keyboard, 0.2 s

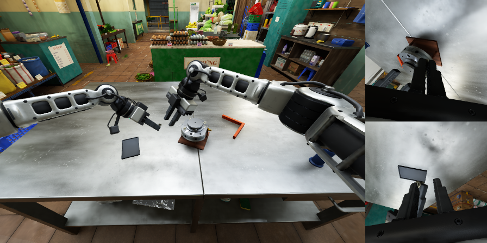R -51 328 398, -48 87 -8, 58 25 -78, 25. L -107 359 393, 65 75 12, -57 38 73, 5. Base. Head 0 40. Camera 496, 0 64 77, 100 0 0

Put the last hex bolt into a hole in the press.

L> d11 s1 i12 e12 l2 x5
